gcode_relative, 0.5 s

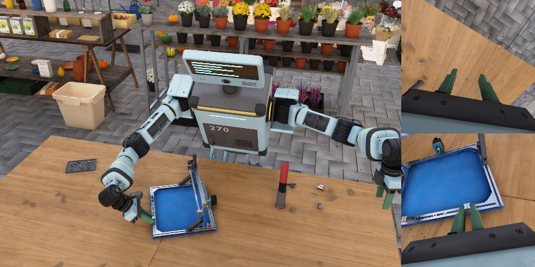R 609 -219 35, -30 63 -71, 90 43 0, 13. L 549 627 282, 0 0 -100, 97 26 1, 50. Base. Camera 1694 328 1190, -81 -24 -53, -28 96 -2

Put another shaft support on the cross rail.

T1 G91 G1 X0.0 Y0.0 Z0.0 A0.0 B0.0 C0.0 S23.0
